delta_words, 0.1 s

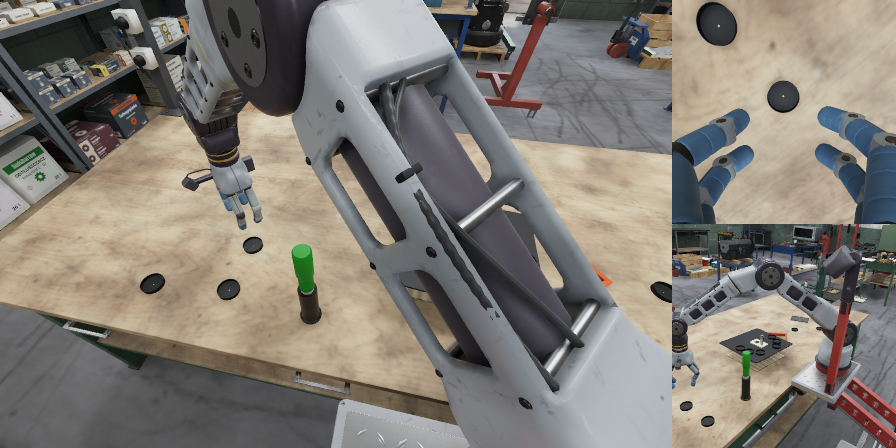R -221 484 475, 0 100 0, -59 0 81, 57, tips 18 -36 146, 18 37 147, -18 36 147, -18 -36 147. Base. Head 12 48. Camera 614, 0 74 67, 100 0 0

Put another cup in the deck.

R left 5 down 50 away 2 tipaway 0 open 1t500500500i500500500m500500500r500500500
